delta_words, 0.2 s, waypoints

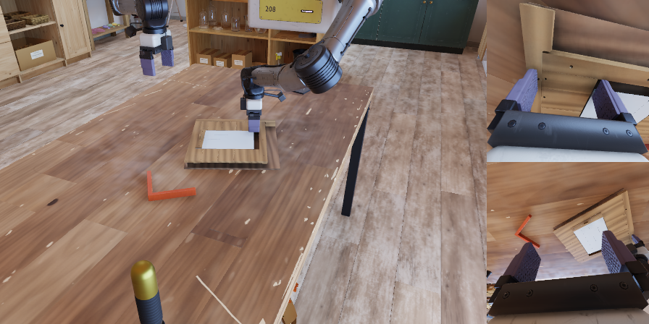R -259 361 1178, 0 100 -1, 37 1 93, 94. L 38 607 1298, 1 100 0, -1 0 -100, 85. Base. Camera 650, 0 51 86, 100 0 0

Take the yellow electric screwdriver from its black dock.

R right 2 near 4 ccw 1 close 22 L right 1 up 2 tipaway 0 open 1 B500500500
